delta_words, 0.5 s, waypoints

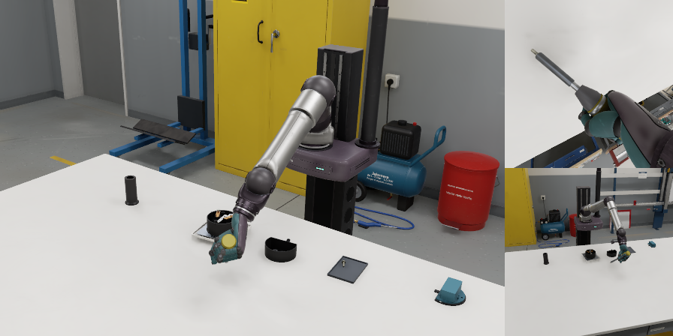R -108 758 1235, -90 32 -31, 44 74 -50, 0, tips 36 65 102, 19 34 73, 5 33 72, -9 28 68, -21 28 68. Base. Camera 880, 1 38 92, 100 -1 0

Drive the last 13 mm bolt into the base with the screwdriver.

R left 101 up 37 away 86 tipnear 11 ccw 3 tipleft 3t497510495i501508482m500512483r498514483l498513478 B500500500
